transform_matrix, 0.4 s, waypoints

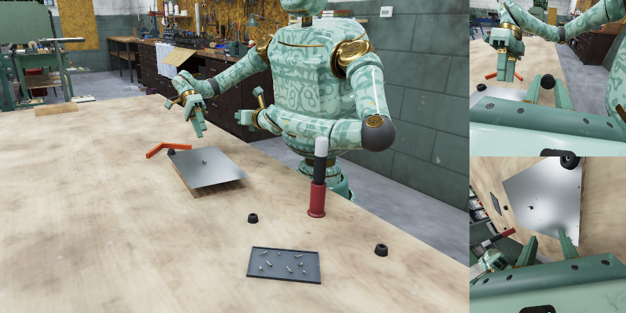R 497 -83 873, 0 69 -73, 0 -73 -69, 42. L 375 0 929, -2 -98 -17, -99 5 -16, 27. Base. Camera 959 1029 1251, -44 -82 -37, -88 48 -2
right matrix: 1.000 0.003 0.000 0.497 0.002 -0.725 0.688 -0.083 0.002 -0.688 -0.725 0.873; gripper: 0.042
left matrix: -0.163 -0.986 -0.019 0.375 -0.167 0.047 -0.985 0.000 0.972 -0.157 -0.173 0.929; gripper: 0.027
base: 0.000 0.000 0.000

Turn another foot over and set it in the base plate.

right matrix: 1.000 -0.010 -0.007 0.426 0.003 -0.312 0.950 -0.074 -0.012 -0.950 -0.312 0.890
left matrix: -0.004 -1.000 -0.001 0.382 -0.003 0.001 -1.000 0.007 1.000 -0.004 -0.003 0.900; gripper: 0.021
